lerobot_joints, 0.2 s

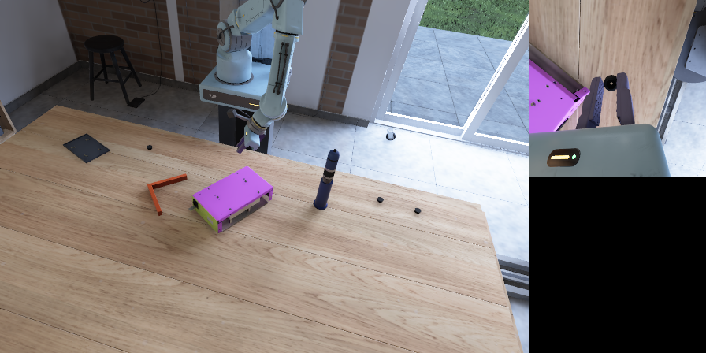R joints -47 49 -15 121 -52 33 -39, 439 154 93, 18 -50 -85, -95 -32 -1, 19. Torso joints 568. Base. Camera 1325 427 825, -71 -14 -69, -26 96 7
{"j1.pos": -47.4, "j2.pos": 48.5, "j3.pos": -14.7, "j4.pos": 121.1, "j5.pos": -52.3, "j6.pos": 33.5, "j7.pos": -38.6, "grip.pos": 26, "t1.pos": 567.8, "forward.pos": 0.0, "left.pos": 0.0, "turn_left.pos": 0.0}

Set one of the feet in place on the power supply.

{"j1.pos": -45.4, "j2.pos": 47.4, "j3.pos": -13.1, "j4.pos": 116.3, "j5.pos": -53.4, "j6.pos": 37.6, "j7.pos": -46.3, "grip.pos": 18, "t1.pos": 567.7, "forward.pos": 0.0, "left.pos": 0.0, "turn_left.pos": 0.0}
